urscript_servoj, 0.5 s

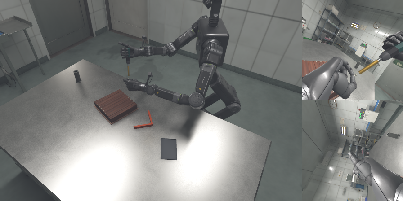R joints 49 -6 -48 78 -31 -18 172, 596 195 380, 24 88 41, 97 -19 -15, 0, tips 66 95 80, 22 47 72, 5 45 72, -12 43 72, -29 46 73. L joints 21 48 -32 95 23 -3 96, 579 227 169, 49 -83 -27, -87 -43 -25, 0, tips 18 -40 106, 19 -52 107, 6 -44 64, -10 -42 57, -21 -41 52. Torso joints 295. Base. Camera 334 1399 1059, 5 -73 -68, -100 -7 1
servoj([0.8633, -0.0973, -0.8417, 1.3547, -0.5446, -0.3105, 2.9962]) # right
rq_move(255) # right
set_thumb([0.066, 0.095, 0.080]) # right
set_index([0.022, 0.047, 0.072]) # right
set_middle([0.005, 0.045, 0.072]) # right
set_ring([-0.012, 0.043, 0.072]) # right
set_little([-0.029, 0.046, 0.073]) # right
servoj([0.3752, 0.8359, -0.5520, 1.6658, 0.4052, -0.0493, 1.6716]) # left
rq_move(255) # left
set_thumb([0.018, -0.040, 0.106]) # left
set_index([0.019, -0.052, 0.107]) # left
set_middle([0.006, -0.044, 0.064]) # left
set_ring([-0.010, -0.042, 0.057]) # left
set_little([-0.021, -0.041, 0.052]) # left
set_torso([0.295])
set_base([0.000, 0.000, 0.0000])

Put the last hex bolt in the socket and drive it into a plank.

servoj([0.8671, -0.0952, -0.8457, 1.3560, -0.5391, -0.3148, 2.9953]) # right
set_thumb([0.064, 0.095, 0.080]) # right
set_index([0.023, 0.047, 0.069]) # right
set_middle([0.005, 0.045, 0.069]) # right
set_ring([-0.012, 0.044, 0.070]) # right
set_little([-0.029, 0.046, 0.072]) # right
servoj([0.3830, 0.8445, -0.5568, 1.6867, 0.4128, -0.0656, 1.6756]) # left
set_thumb([0.018, -0.042, 0.105]) # left
set_index([0.019, -0.049, 0.105]) # left
set_middle([0.006, -0.045, 0.064]) # left
set_ring([-0.010, -0.041, 0.057]) # left
set_base([0.000, 0.000, -0.0003])
